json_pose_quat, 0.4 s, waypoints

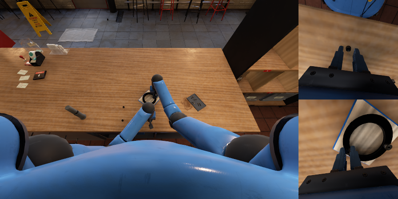R 560 -53 35, 0 0 -100, 0 100 0, 15. L 347 4 35, 0 0 -100, 0 100 0, 28. Base. Head 0 62. Camera 94 0 846, 47 0 -88, 0 -100 0
{"right": {"position": [0.560, -0.053, 0.035], "rotation": [0.001, 0.000, -1.000, -0.002], "gripper": 0.015}, "left": {"position": [0.347, 0.004, 0.035], "rotation": [0.000, 0.000, 1.000, -0.001], "gripper": 0.028}, "base": [0.000, 0.000, 0.000], "head": [0.001, 1.083]}

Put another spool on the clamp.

{"right": {"position": [0.560, -0.053, 0.034], "rotation": [0.001, 0.000, -1.000, -0.001], "gripper": 0.028}, "left": {"rotation": [0.000, 0.000, 1.000, -0.002]}, "head": [0.002, 1.085]}
